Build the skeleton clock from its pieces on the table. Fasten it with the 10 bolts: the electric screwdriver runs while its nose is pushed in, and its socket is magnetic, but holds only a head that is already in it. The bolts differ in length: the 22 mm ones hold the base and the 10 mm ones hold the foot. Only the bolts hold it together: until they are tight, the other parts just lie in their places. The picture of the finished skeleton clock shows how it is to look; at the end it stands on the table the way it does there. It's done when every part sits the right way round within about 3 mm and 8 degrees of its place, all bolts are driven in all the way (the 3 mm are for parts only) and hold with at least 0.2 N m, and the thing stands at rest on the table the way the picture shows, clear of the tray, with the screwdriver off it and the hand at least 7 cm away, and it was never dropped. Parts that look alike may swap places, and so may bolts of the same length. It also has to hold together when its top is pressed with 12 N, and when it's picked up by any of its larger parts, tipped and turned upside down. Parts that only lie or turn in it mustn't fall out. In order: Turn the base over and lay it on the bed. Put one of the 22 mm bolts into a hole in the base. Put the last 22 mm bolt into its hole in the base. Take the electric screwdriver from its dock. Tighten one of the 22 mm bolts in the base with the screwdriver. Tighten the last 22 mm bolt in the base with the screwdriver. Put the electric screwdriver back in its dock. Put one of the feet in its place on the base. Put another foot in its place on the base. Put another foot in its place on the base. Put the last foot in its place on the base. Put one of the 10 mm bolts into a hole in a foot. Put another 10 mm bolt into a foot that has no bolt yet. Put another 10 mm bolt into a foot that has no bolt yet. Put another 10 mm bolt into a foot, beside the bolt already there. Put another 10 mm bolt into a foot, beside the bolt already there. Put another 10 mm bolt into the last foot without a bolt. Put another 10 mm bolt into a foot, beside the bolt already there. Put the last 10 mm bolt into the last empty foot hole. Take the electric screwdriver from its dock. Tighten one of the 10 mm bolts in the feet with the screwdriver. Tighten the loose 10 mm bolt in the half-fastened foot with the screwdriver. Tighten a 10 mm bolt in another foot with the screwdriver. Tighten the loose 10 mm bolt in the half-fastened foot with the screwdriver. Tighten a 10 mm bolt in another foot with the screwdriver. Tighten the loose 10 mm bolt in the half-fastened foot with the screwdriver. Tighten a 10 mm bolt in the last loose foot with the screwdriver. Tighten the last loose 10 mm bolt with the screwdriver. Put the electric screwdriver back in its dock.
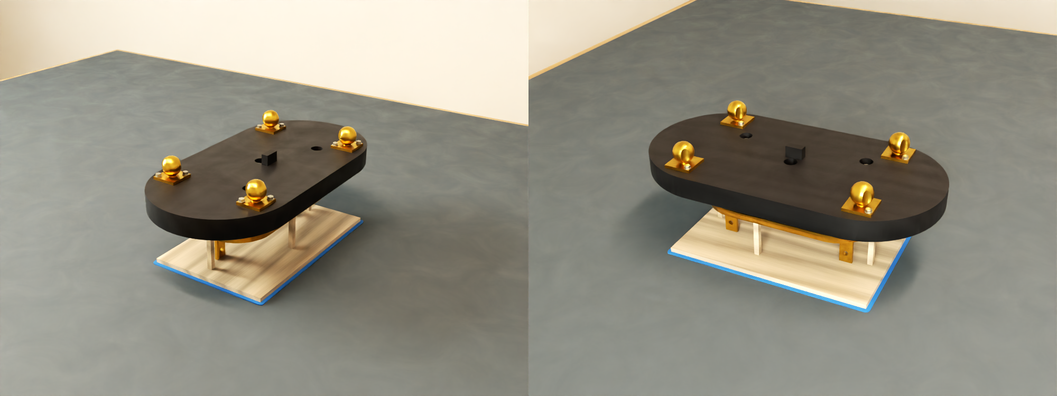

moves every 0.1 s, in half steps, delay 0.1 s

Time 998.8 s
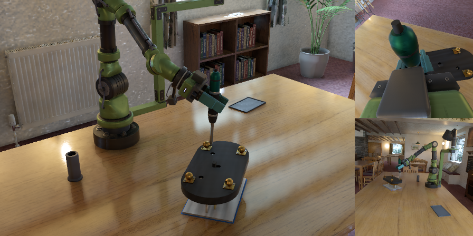C524 R533619531582549472467500405035e443548595

R507502497503500507500
R507504497502500508500
R507504497502500508500
R507504497503500507500
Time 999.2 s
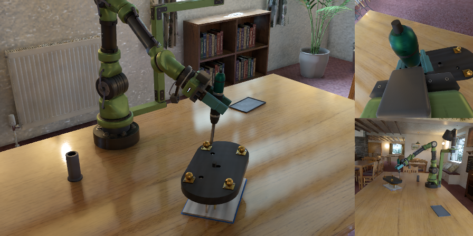C524 R534620530579555473467500405035e445548594

R506504497
R502504498
R498502498
R490500502497500494500
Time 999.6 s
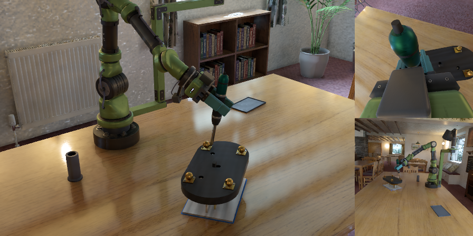C524 R536621529577558474467501405035e446548593

R483498507495500487500
R477498508495500485500
R477498508495500485500
R481500508496500489500
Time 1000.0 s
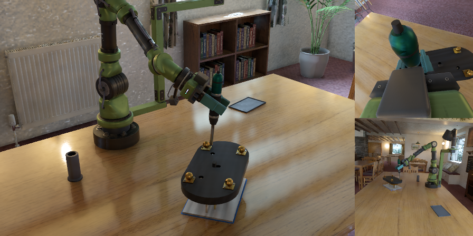C524 R533620530582550472468501405035e444548595

R491502504497500494500
R500504500
hold
R502504500
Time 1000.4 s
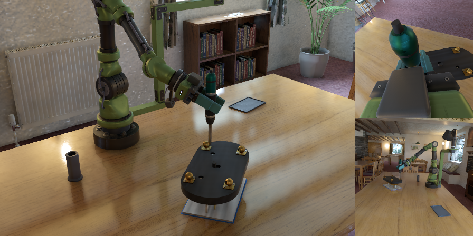C524 R530620531584545471467501405035e442548596

R502506500
hold
R502506500
R502508500
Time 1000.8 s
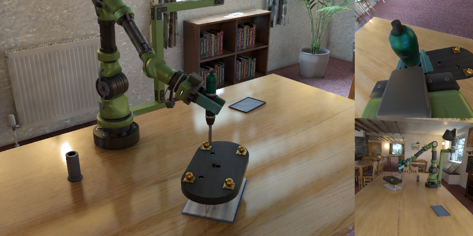C524 R530620531584546471467501405035e442548595

R502508500
R500508500
R500508500
hold
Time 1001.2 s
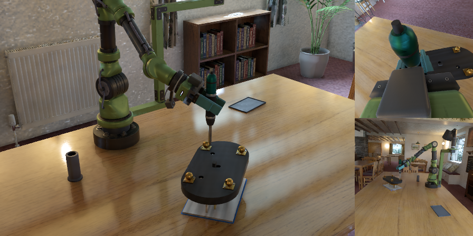C524 R530621531584546471468500405035e442548595

R502508500
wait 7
R502506500
R502502500
R500496500
